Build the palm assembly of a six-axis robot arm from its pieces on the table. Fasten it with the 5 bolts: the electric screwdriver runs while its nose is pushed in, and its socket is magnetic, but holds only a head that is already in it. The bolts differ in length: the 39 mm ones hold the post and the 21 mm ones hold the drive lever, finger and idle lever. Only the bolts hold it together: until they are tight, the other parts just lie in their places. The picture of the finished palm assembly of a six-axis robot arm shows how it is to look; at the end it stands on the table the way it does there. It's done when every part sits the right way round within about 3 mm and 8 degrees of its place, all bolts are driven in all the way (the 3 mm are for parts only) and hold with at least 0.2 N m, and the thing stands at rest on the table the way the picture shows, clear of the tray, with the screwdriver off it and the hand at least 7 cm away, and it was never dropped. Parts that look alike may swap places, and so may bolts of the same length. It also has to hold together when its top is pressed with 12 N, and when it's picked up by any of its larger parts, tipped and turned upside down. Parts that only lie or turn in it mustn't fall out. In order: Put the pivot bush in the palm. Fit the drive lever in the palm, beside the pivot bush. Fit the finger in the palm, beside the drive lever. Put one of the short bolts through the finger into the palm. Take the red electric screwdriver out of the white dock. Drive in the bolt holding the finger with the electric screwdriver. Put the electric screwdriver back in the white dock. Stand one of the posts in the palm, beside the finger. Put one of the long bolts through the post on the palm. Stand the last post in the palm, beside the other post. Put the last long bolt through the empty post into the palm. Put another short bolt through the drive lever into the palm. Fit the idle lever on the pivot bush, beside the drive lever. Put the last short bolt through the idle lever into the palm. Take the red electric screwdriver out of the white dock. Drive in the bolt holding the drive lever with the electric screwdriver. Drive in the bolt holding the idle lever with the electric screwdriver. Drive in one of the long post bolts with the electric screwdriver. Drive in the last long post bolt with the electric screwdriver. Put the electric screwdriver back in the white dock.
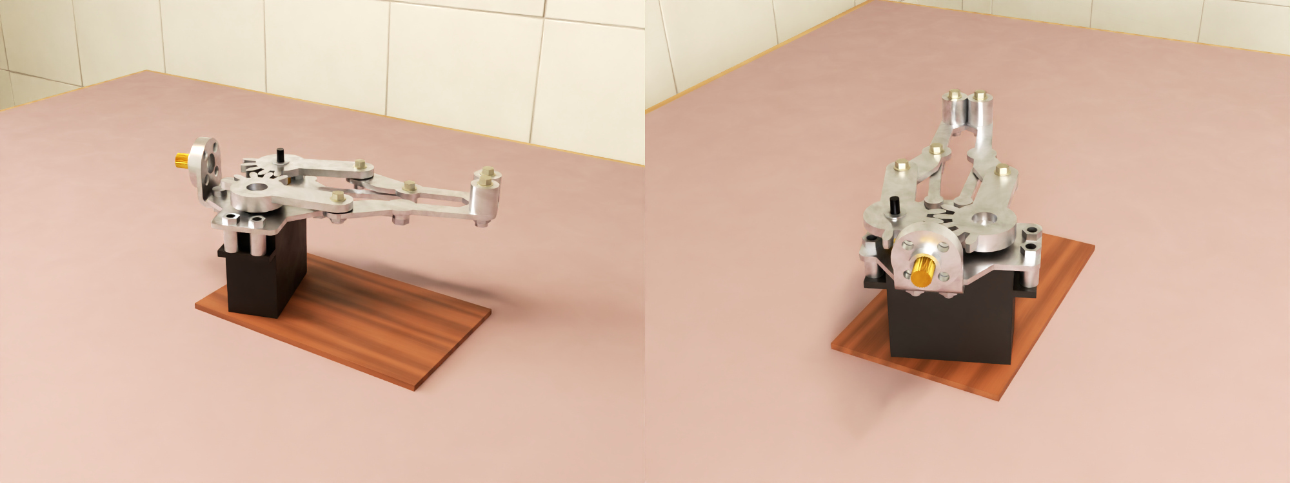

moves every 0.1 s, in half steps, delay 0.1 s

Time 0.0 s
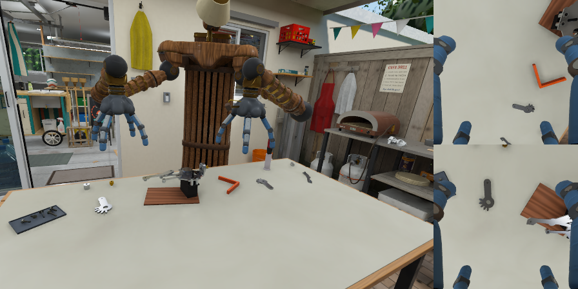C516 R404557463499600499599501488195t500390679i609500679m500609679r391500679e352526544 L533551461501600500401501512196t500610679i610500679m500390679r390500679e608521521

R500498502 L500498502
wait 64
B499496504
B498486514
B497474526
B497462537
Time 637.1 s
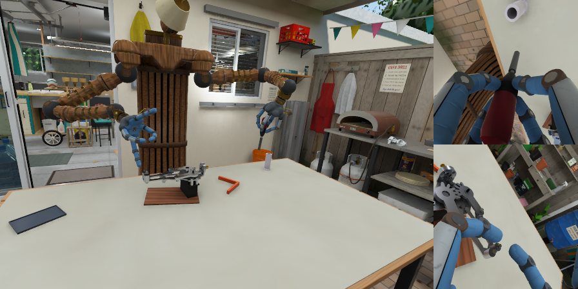C516 R425563483573540445442496419021t500480663i646500658m500521663r354500657e274544552 L575557575466591523579541454033t500527677i525500677m500475676r475501677e584474660

R416504486526494547500e478388444 L423492447497482497500t501475484e508514467
R416504484528494546500e491408447 L421494448498482499500t501475484
R413502483531494548500e505430445 L420492446498482499500t501475484r526499485
R409504482532494552500e513428439 L417492443497482497500t501475484
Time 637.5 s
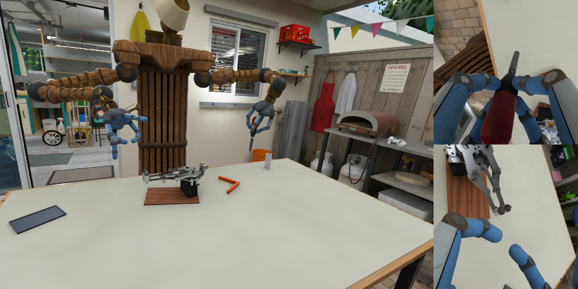C516 R406565480555573459447493416021t500480663i646500658m500521663r354500657e268520542 L558556562466592519585539465033t500527677i525500677m500475676r475501677e586475653

R409506482534492551500 L415492441499480496500t501475484
R408508480533492549500 L413492442499478496500t501475484
R408506480530492544500 L413494444498478499500t501475484e501496438
R411504481528494538500e524422455 L413492444498478499500t501475484
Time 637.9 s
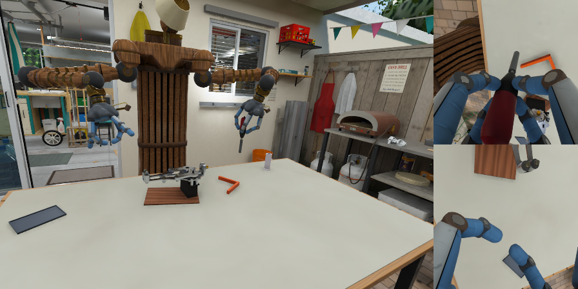C516 R387567477529593479453494412021t500480663i646500658m500521663r354500657e270501530 L542555551466593514590536476033t500527677i525500677m500475676r475501677e587473640

R418504486522496531500 L414492445498478499500t501475484e497490431
R429504487517496525500 L414490445498478499500m502529482
R444506491510498514500 L415490443498478499500e491486422
R460508496 L415494443498478499500
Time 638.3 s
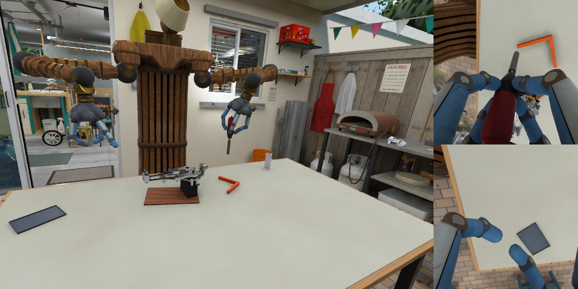C516 R367568473502600499459500409021t500480663i646500658m500521663r354500657e273487524 L521554536467594507594534493033t500527677i525500677m500475676r475501677e586470624

R477502498 L415492443496478499500t501475484e483486418
R492498500500502502500 L415492443496478501500t501475484
L417494443498480500500t501475484e474486414
L419494442498480500500t501475484
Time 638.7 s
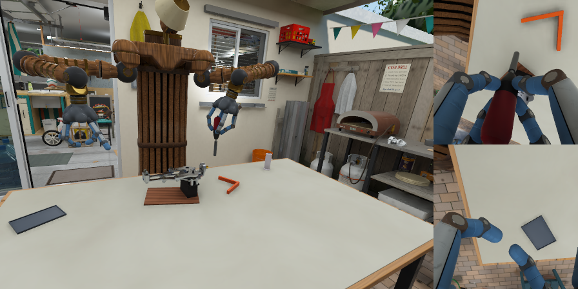C516 R361569472500600501459501409021t500480663i646500658m500521663r354500657e272486526 L502553522467594500594533509033t500527677i525501677m500475676r475501677e583467606

L417490443496480501500t501475484m501529482e464484414
L413490444496480501500t501475484
L413492444496482501500t501475484e453488413
L415492443496484501500t501475484
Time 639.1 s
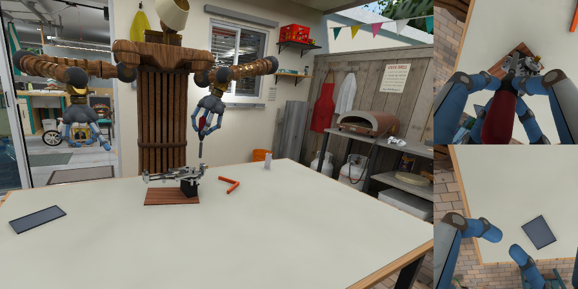C516 R361569472499600501459501409021t500480663i646500658m500521663r354500657e272486526 L483552509467594495592533523033t500527677i525501677m500475676r475501677e575463587

L418490444498484500500t501475484e446490417
L420490444498484500500t501475484
L425492447496486501500t501475484e443496430
L433496455496490501500t501475484
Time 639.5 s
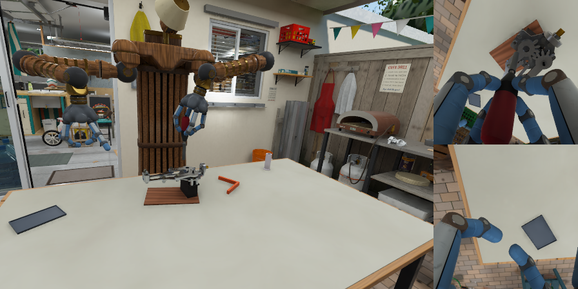C516 R361569472499600501459501409021t500480663i646500658m500521663r354500657e272486526 L464551495469594490588533534033t500527677i525501677m500475676r475501677e563461568

L455500470t501475484
L475506484498498500500t501475484e476506471
R503498503 L492506494t501475484
Lt501475484
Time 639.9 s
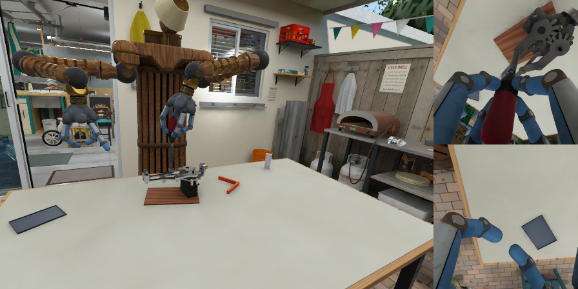C516 R361570472500600501459501409021t500480663i646500658m500521663r354500657e272487526 L453552487469594488586533538033t500527677i525501677m500475676r475501677e554461558

Lt501475484
Lt501475484
Lt501475484
Lt501475484m501529483
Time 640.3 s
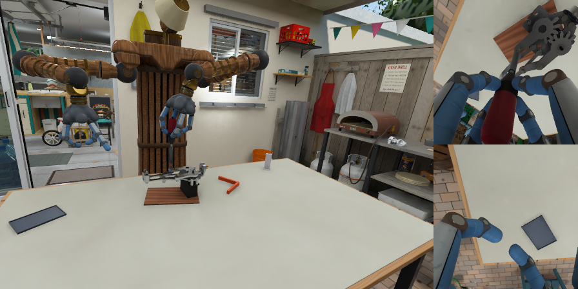C516 R361570472500600501459501409021t500480663i646500658m500521663r354500657e272487526 L453553487469594488586534538033t500527677i525501677m500475676r475501677e554461558

Lt501475484
Lt501475484
Lt501475484
Lt501475484
Lt501475484
Lt501475484
Lt501475484
Lt501475484
Lt501475484
Lt501475484
Lt501475484
Lt501475484m501528483
Lt501475484
Lt501475484r526500485
Lt501475484
Lt501475484
Lt501475484
Lt501475484
Lt501475484
Lt501475484
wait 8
Lm501528484
hold
hold
hold
L501500504498500499500
L501506504497500497500
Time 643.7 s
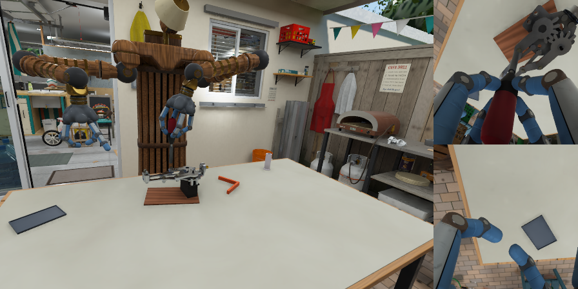C516 R361570472500600501459501409021t500480663i646500658m500521663r354500657e272487526 L453553487469594487586534538033t500527677i525501677m500475676r475501677e554461558

L501510506497500497500
L501510506497500497500
L503508503497500497500
L503506503
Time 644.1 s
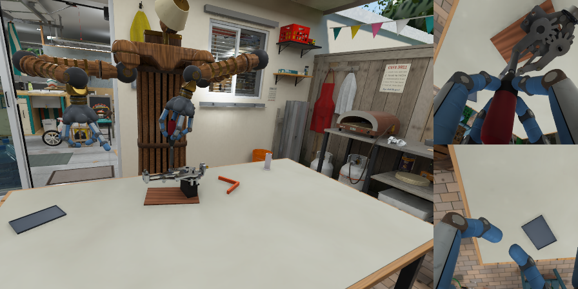C516 R361570472500600501459501409021t500480663i646500658m500521663r354500657e272487526 L453556487472595486587532537033t500527677i525501677m500475676r475501677e553461557

L501504504
hold
L501500504
L501502504
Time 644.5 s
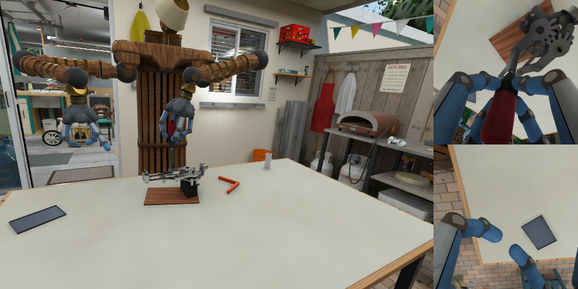C516 R361570472500600501459501409021t500480663i646500658m500521663r354500657e272487526 L453557487472595485587532537033t500527677i525501677m500475676r475501677e553461557

L501504504
L501504504
L501506504r527500484
L501508504e497504495
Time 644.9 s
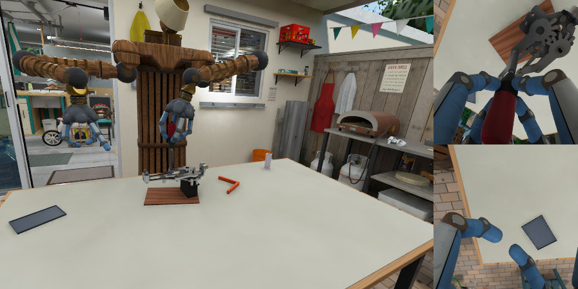C516 R361570472500600501459501409021t500480663i646500658m500521663r354500657e272487526 L453558487472595485587532537033t500527676i525500677m500475677r475501677e553462557

L501508504
L503508503
hold
L501508506m502528484
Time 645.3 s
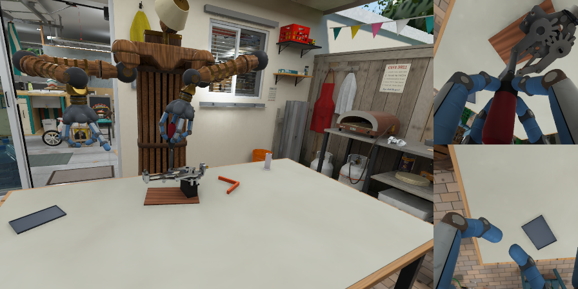C516 R361570472500600501459501409021t500480663i646500658m500521663r354500657e272487526 L453559487472595485587532537032t500527676i524500676m499475676r475501677e553462556

L501510506i471503482m503528484
L500510506
L501510506
L501510506
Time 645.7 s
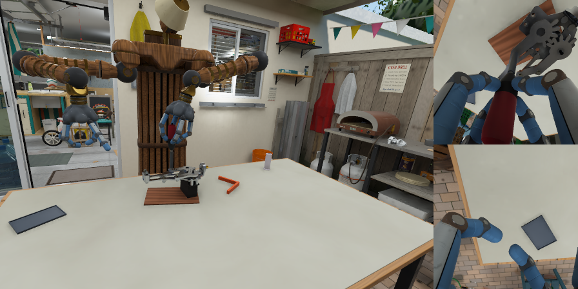C516 R361570472500600501459501409021t500480663i646500658m500521663r354500657e272487526 L453560488472595485587532537032t500526676i524500676m500475676r475501677e553463556

L501512504
L501514504
hold
L503514503
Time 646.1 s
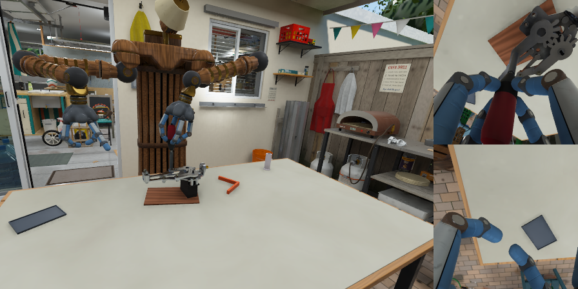C516 R361570472500600501459501409021t500480663i646500658m500521663r354500657e272487526 L452561488472595485587532537032t500526676i524499676m500474676r475500677e553463556

L503516503
hold
Lt500480489i470501481m501531481r531500480
L503516503
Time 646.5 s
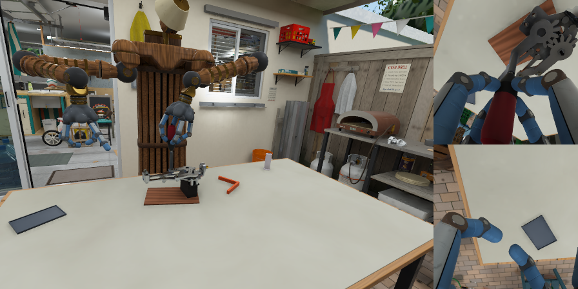C516 R361570472500600501459501409021t500480663i646500658m500521663r354500657e272487526 L452561488472595485587532537032t500526676i524499676m499474676r475500677e553464556

hold
Lm501531481
L501514504
hold
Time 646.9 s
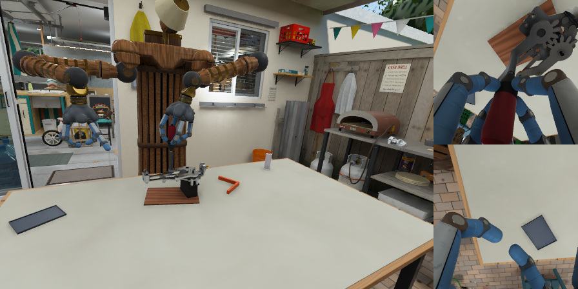C516 R361570472500600501459501409021t500480663i646500658m500521663r354500657e272487526 L453562488472595485587532537032t500526676i524499676m499475676r475501676e553464556

hold
hold
hold
hold
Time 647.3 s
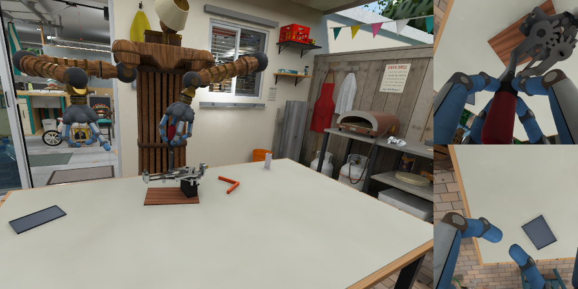C516 R361570472500600501459501409021t500480663i646500658m500521663r354500657e272487526 L453562488472595485587532537032t500526676i524499676m499475676r475501677e553464556

hold
hold
hold
hold
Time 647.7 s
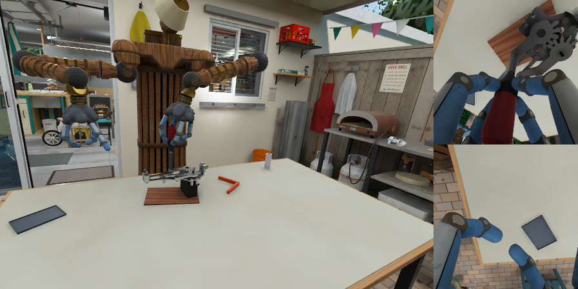C516 R361570472500600501459501409021t500480663i646500658m500521663r354500657e272487526 L453562488472595485587532537032t500526676i524499676m499475676r475501677e553464556

hold
hold
hold
Li472504482m506530482r531496481
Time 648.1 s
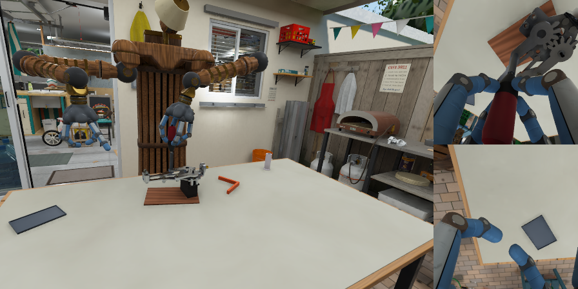C516 R361570472500600501459501409021t500480663i646500658m500521663r354500657e272487526 L453562488472595485587531537032t500526676i523498676m497475676r474502676e553464556

Lm503530481
L500502502
L501462504i471502481e499482504
L503426503
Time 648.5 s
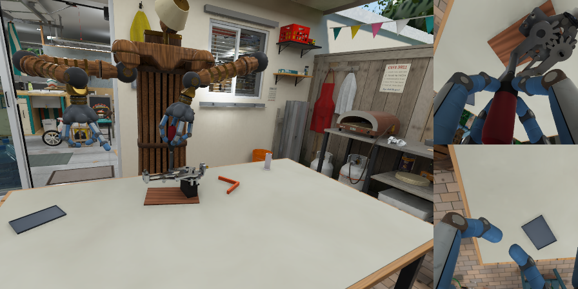C516 R361570472500600501459501409021t500480663i646500658m500521663r354500657e272487526 L453561488472595485587531537033t500527676i524499676m499475676r475501676e553464556

L501438504t500478488m502530482e499472511
L501474504m501529483
hold
Li470500481
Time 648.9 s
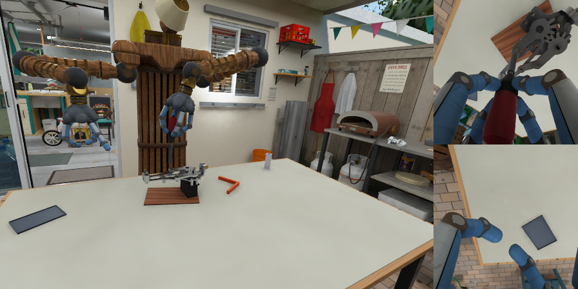C516 R361570472500600501459501409021t500480663i646500658m500521663r354500657e272487526 L453552488472595485588531537032t500527677i524500676m499476676r475502676e553458558

Lt500478487
L501496504
hold
hold
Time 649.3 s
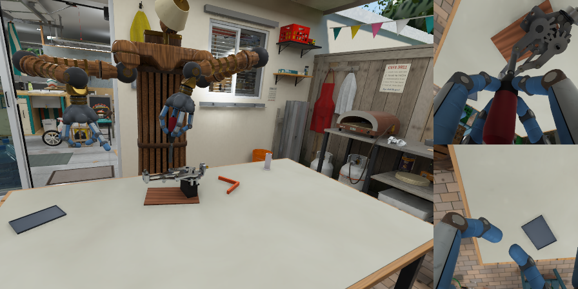C516 R361570472500600501459501409021t500480663i646500658m500521663r354500657e272487526 L453552488472595485587532537032t500527677i524500676m499475676r475502676e553458558

hold
hold
Lt500477487
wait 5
Lm501528483
hold
hold
hold
Lt500477486
hold
hold
hold
hold
Lr530498481
Lm501528484
hold
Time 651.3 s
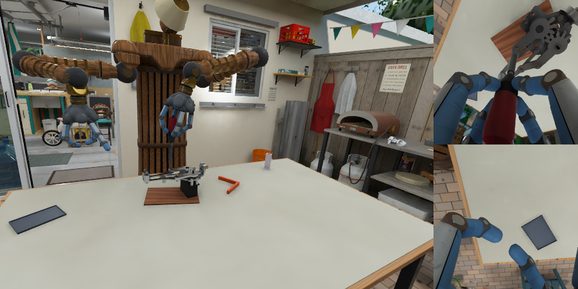C516 R361570472500600501459501409021t500480663i646500658m500521663r354500657e272487526 L453552488472595485587532537032t500527677i524499676m499475676r475502676e553458558

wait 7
Li470501481
hold
hold
hold
hold
hold
hold
L503488497
L509476487
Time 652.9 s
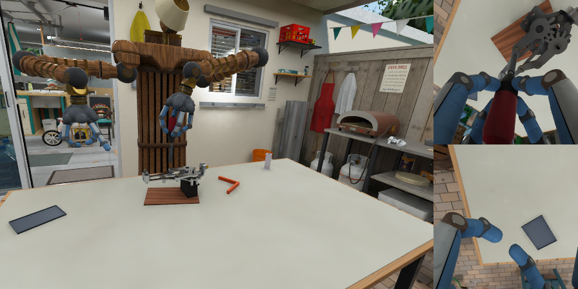C516 R361570472500600501459501409021t500480663i646500658m500521663r354500657e272487526 L453552488472595485588532537032t500527677i524499676m499475676r475501676e553458558

L520480466500500498500r530498482
L531494445499498496500e487510483
L535504433499498494500t500476486
L535506433499500494500e479518474
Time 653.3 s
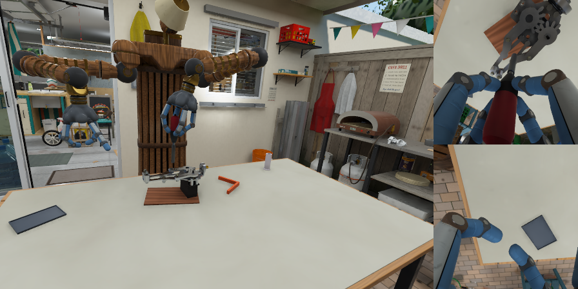C516 R361570472500600501459501409021t500480663i646500658m500521663r354500657e272487526 L458549478474595485588530537032t500527677i524499676m499475676r475501677e552458557

L525510450499500496500
L515512471
L508508490
hold
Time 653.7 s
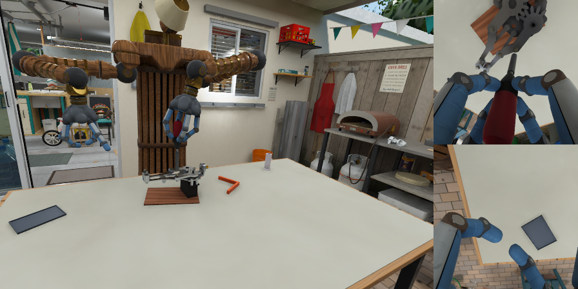C516 R361570472500600501459501409021t500480663i646500658m500521663r354500657e272487526 L462552468476596485589528537032t500527677i524499676m499475676r475501677e549462553

hold
hold
hold
Lt500476485
hold
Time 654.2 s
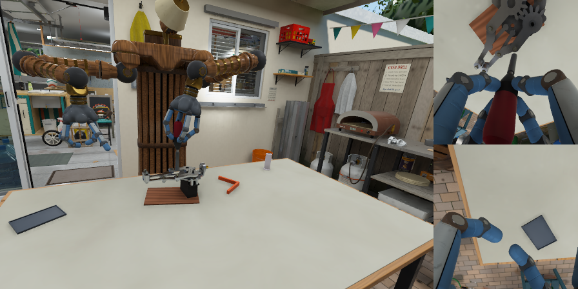C516 R361570472500600501459501409021t500480663i646500658m500521663r354500657e272487526 L463553468476596485589528537032t500527677i524499676m499475676r475501677e549463553

hold
Lm502528484
hold
hold
Li470502481
hold
hold
hold
Lm501528484
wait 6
Lr530499482
hold
Li470501481
hold
hold
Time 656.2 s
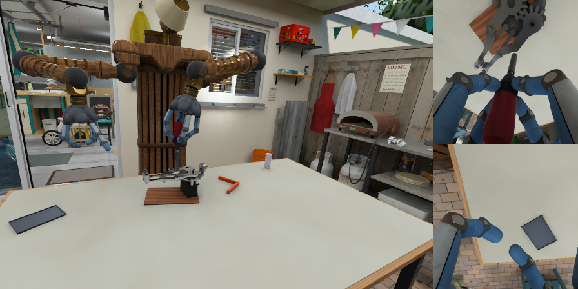C516 R361570472500600501459501409021t500480663i646500658m500521663r354500657e272487526 L463553468476596485589528537032t500526677i524499676m499475676r475501677e549463553

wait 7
L501500506
L504508507502500500500
L506512507502500501500e499510494
L504512507502500501500
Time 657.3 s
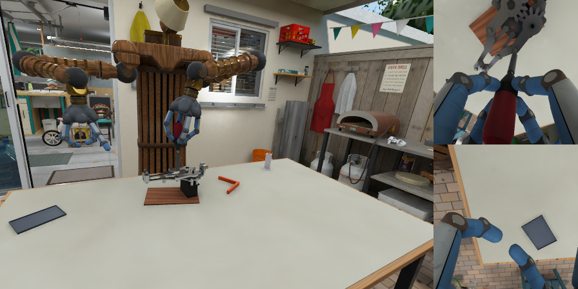C516 R361570472500600501459501409021t500480663i646500658m500521663r354500657e272487526 L463554469476596486589527538032t500526677i524499676m499475676r475501677e550463553

L504508507
L501506506
L501504504
L501502504
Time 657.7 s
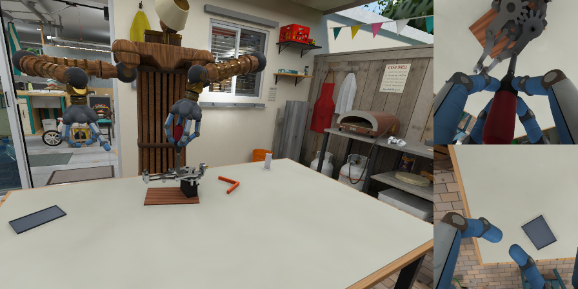C516 R361570472500600501459501409021t500480663i646500658m500521663r354500657e272486526 L463557469476596487588527538032t500526677i524499676m499475676r475501677e550465552

L503500503
L503502503
L503504503
L501504504
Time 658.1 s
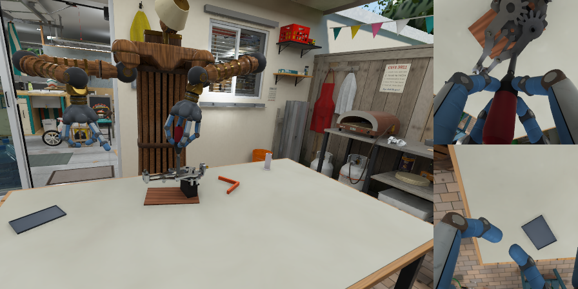C516 R361570472500600501459501409021t500480663i646500658m500521663r354500657e272486526 L463558469476596487588527538032t500526677i524499676m499475676r475501677e550465552

L501504504
L501506504i471502481
L503508503
L502508501
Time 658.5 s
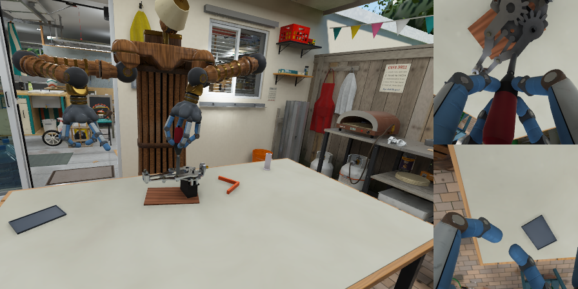C516 R361570472500600501459501409021t500480663i646500658m500521663r354500657e272486526 L463559469476596486588528538032t500526676i524499676m498475676r474501677e550466552

L501508504
L501506504
L501506504
L501508504t499476485r530498482
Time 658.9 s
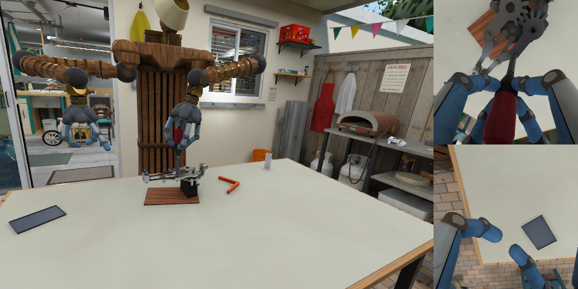C516 R361570472500600501459501409021t500480663i646500658m500521663r354500657e272486526 L463560469476596486588528538032t500526676i524499676m498475676r474501677e550467552

L499510504t499476485
L499512504t499476485
L501512506m502528484e494504493
L503514505
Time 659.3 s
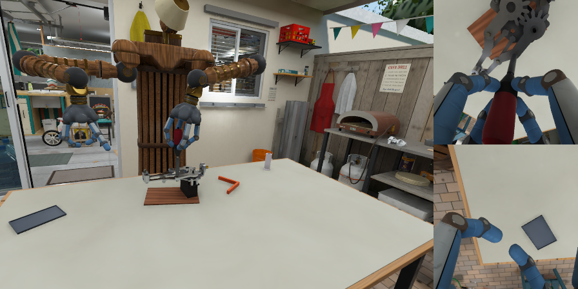C516 R361570472500600501459501409021t500480663i646500658m500521663r354500657e272486526 L463561469476596486588528538032t500526676i524498676m498474676r474501677e550468552

L503516503t499477486r530499482
Lt499477486i471503482
L501516504t500480489i471502482m502531481r531500481
L501516504
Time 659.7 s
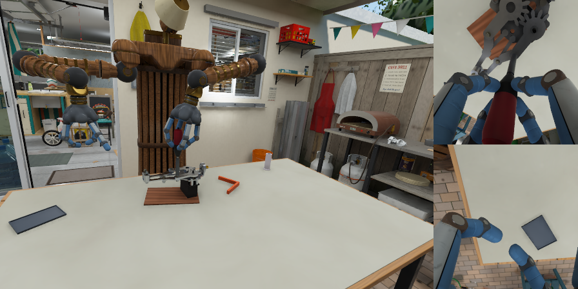C516 R361570472500600501459501409021t500480663i646500658m500521663r354500657e272486526 L463561469476596486588528538032t500525676i524498676m498474676r474500676e550467552

hold
L501518504
hold
hold
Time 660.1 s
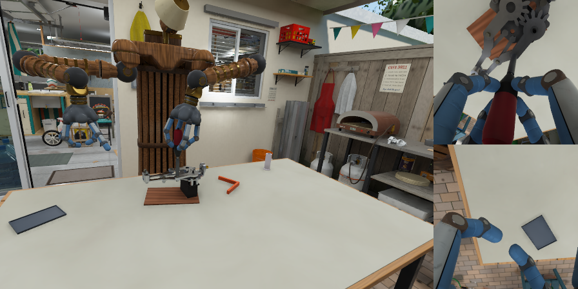C516 R361570472500600501459501409021t500480663i646500658m500521663r354500657e272486526 L463562469476596486588528538032t500526676i524498676m498475676r475501676e550467551

hold
L503516503
hold
hold
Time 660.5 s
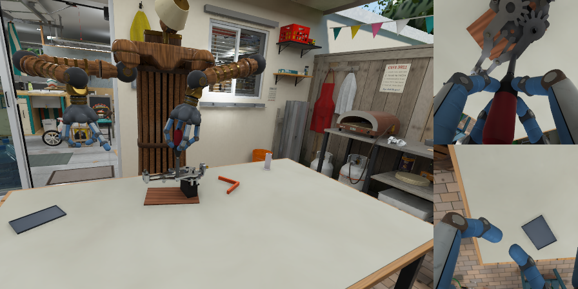C516 R361570472500600501459501409021t500480663i646500658m500521663r354500657e272486526 L463562469476596486588528538032t500526676i524498676m498475676r475501676e550467551

hold
hold
hold
hold
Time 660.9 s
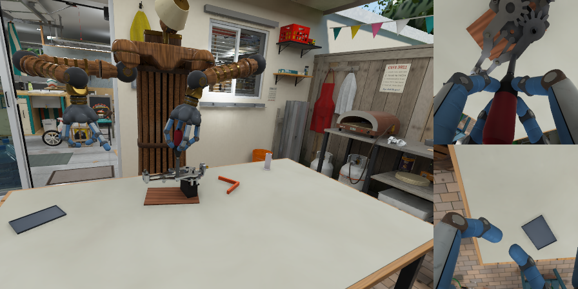C516 R361570472500600501459501409021t500480663i646500658m500521663r354500657e272486526 L463562469476596486588528538032t500526676i524498676m498475676r475501676e550468551

hold
hold
hold
hold
